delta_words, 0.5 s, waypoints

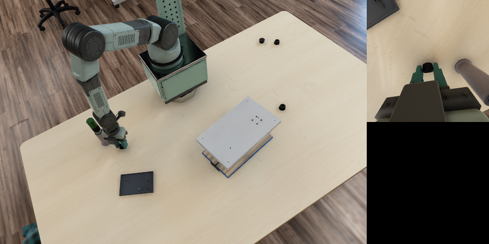R -432 1055 597, -1 100 -5, -98 0 18, 29. Camera 1084, -11 83 55, 99 13 0

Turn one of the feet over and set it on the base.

R away 2 tipnear 21 tipleft 4 close 29
